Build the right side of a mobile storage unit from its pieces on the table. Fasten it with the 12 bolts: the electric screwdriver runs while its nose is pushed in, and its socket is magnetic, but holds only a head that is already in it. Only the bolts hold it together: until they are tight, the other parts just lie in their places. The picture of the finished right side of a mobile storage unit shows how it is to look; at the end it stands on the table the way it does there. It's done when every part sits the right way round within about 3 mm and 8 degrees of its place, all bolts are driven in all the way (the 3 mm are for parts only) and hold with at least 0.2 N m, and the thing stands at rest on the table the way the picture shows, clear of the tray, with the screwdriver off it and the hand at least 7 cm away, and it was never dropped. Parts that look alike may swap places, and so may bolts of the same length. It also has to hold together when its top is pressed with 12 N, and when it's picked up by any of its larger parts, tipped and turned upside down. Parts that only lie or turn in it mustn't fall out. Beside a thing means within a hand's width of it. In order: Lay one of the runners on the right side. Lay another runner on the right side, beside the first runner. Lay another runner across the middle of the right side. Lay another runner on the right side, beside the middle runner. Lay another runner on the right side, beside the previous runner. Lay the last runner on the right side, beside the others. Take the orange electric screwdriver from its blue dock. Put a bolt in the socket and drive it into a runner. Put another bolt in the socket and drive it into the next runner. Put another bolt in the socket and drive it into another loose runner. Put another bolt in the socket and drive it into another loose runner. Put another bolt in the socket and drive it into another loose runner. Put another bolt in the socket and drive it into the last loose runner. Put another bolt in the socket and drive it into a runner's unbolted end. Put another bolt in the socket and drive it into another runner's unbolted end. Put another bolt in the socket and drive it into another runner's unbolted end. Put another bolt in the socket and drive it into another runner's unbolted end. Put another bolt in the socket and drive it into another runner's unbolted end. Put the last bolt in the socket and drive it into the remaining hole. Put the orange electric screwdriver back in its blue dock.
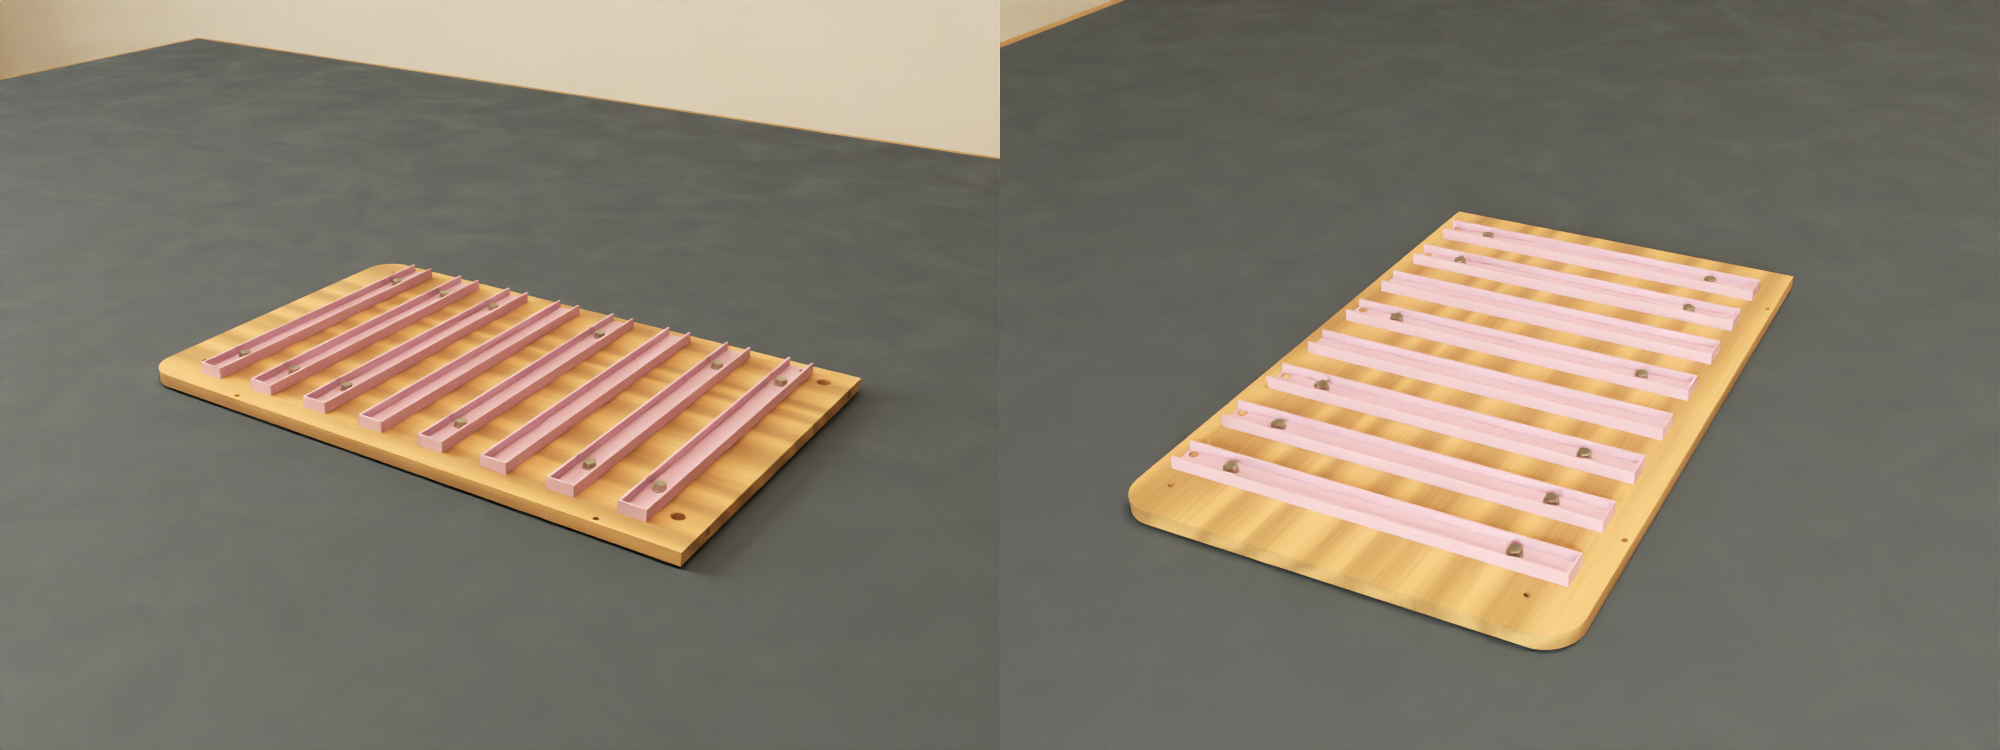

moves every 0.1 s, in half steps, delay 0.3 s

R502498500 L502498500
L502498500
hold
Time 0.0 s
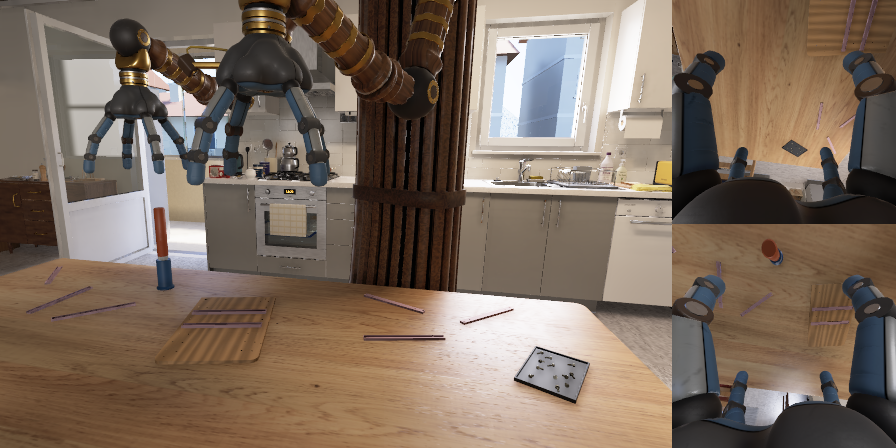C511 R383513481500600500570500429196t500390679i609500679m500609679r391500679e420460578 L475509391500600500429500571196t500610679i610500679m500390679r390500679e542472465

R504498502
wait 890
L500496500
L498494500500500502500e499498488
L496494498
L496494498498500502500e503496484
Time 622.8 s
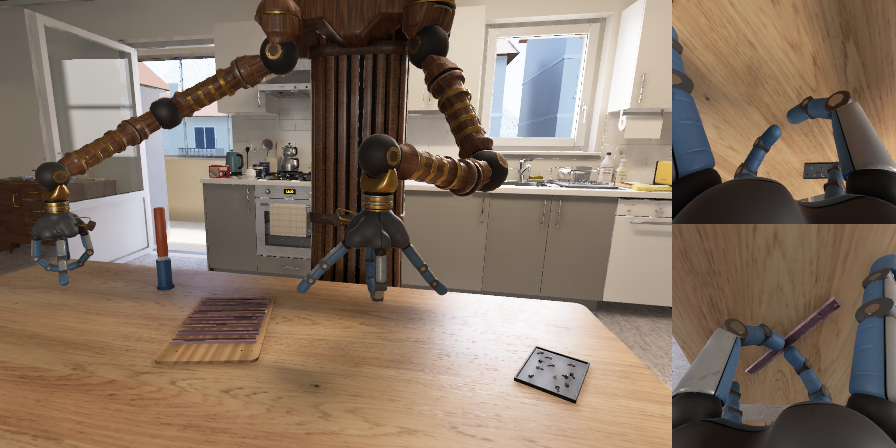C511 R302594519499600501419500442007t500487663i635500667m500513663r369500668e351474597 L520575434500600500495500600019t500519663i646500657m500481663r360500663e599516503

R583494443500484498500r500500499e501502468
R581494443500482500500r498500498
R581494443498482500500r498500499e502502458
R581496443500484498500r501500500
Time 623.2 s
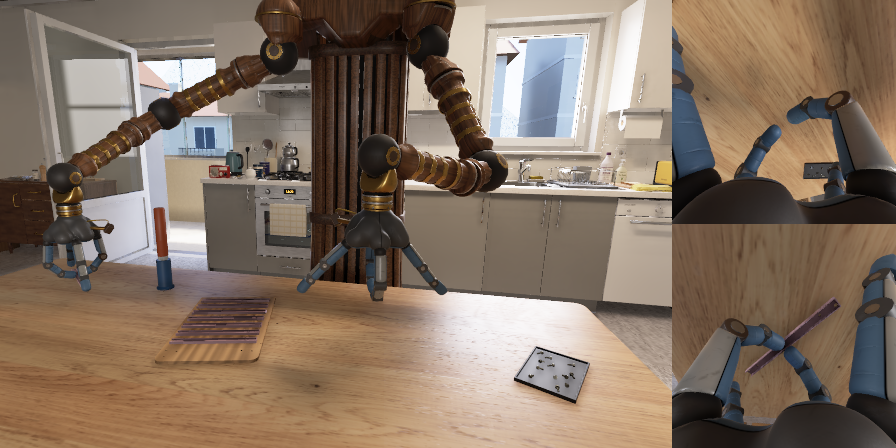C511 R320594506500600501427501432007t500487663i635500667m500513663r368500669e351474592 L520575434500600500495500600019t500519663i646500657m500481663r360500663e599516503

R579494443500484498500
R583496441500482498500t500503498r500500499e505508446
R579498445500482500500r499500500
R579498447500484500500
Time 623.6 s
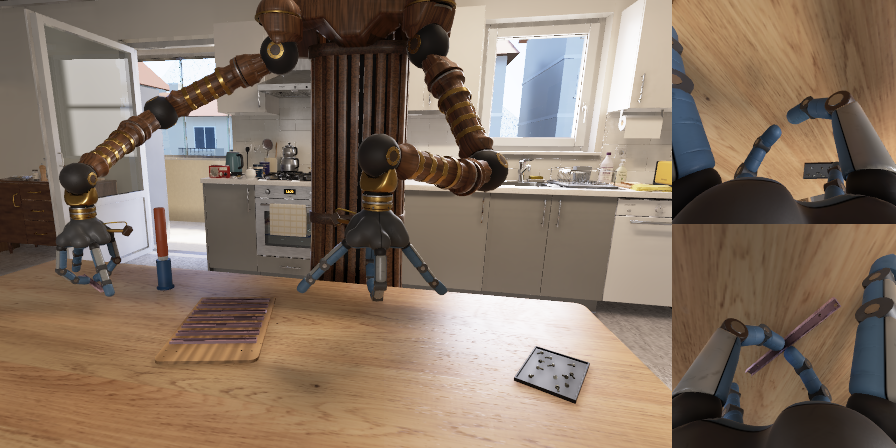C511 R340593492500600501438501421007t500487663i635500667m500513663r369500669e352474583 L520575434500600500495500600019t500519663i646500657m500481663r360500663e599515503

R581496447500484498500t500502498e513506441
R583496445498482498500
R581494441498482500500r499500499
R581496441500484500500e523506426
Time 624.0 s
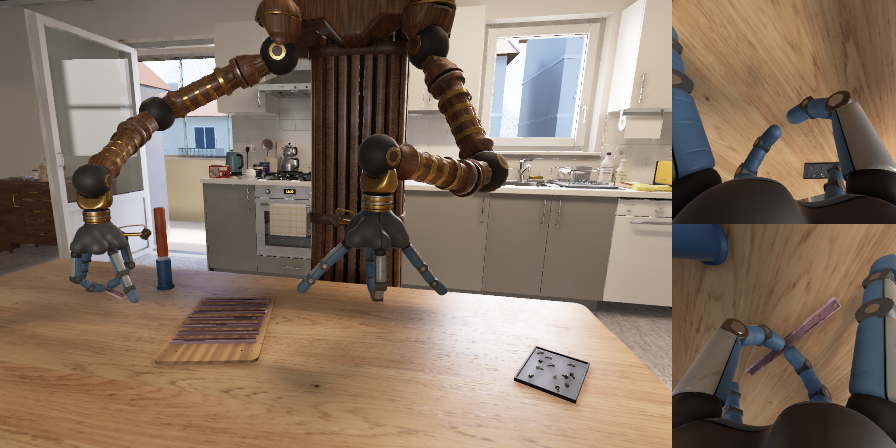C511 R358593479501600502449502414007t500487663i635500667m500514664r367500668e354476571 L520575434500600500495500600019t500519663i646500657m500481663r360500663e599516503

R582496439500484500500
R583496441500484500500r501500500
R585496445500482498500r502500501e531506426
R583496445498482500500
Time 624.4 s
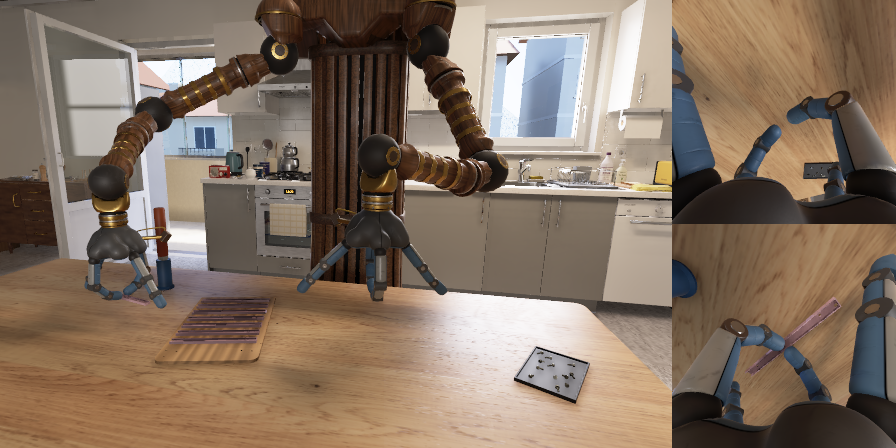C511 R374593467501600502460502409007t500487663i635500667m500514664r367500668e358477557 L520575434500600500495500600019t500519663i646500657m500481663r360500663e599515503

R581498445498484500500
R583500445500484498500e545508426
R581500445500482500500
R579498443498482500500
